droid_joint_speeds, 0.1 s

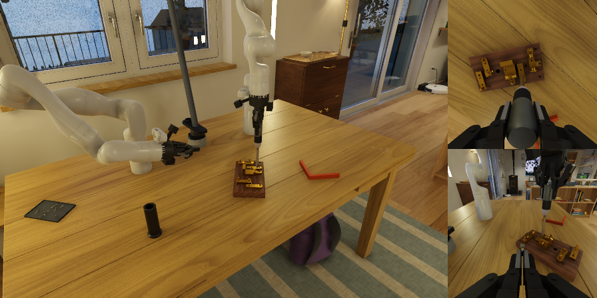R joints -65 63 -51 130 -34 42 144, 332 -190 179, -1 96 -26, 100 1 0, 2. L joints 49 24 17 94 -7 64 111, 418 60 224, 1 0 -100, -63 78 0, 31. Camera 1186 -616 687, -73 49 -48, 57 82 -3

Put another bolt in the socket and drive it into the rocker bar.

[0.00, 0.00, 0.00, 0.00, 0.00, 0.00, 0.00, 1.00, 0.02, -0.13, -0.02, -0.24, 0.06, 0.36, -0.09, 1.00]
